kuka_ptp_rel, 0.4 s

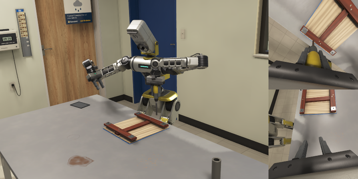R joints 41 57 -18 114 -76 100 -42, 379 -220 964, 0 58 -82, 100 0 0, 40. L joints 131 66 -117 126 -72 90 68, 339 260 973, 2 1 -100, 21 -98 0, 34. Torso joints 338. Base. Camera 1758 1256 1529, -74 -61 -29, -63 78 -5

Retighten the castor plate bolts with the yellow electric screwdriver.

R: PTP_REL {A1 -0.40, A2 0.04, A3 0.00, A4 0.06, A5 -0.21, A6 -0.24, A7 -0.23}
L: PTP_REL {A1 -0.82, A2 -14.78, A3 2.92, A4 3.65, A5 4.93, A6 -7.80, A7 26.44}
L: GRIP(0.0)
SET_torso({t1 2.2})
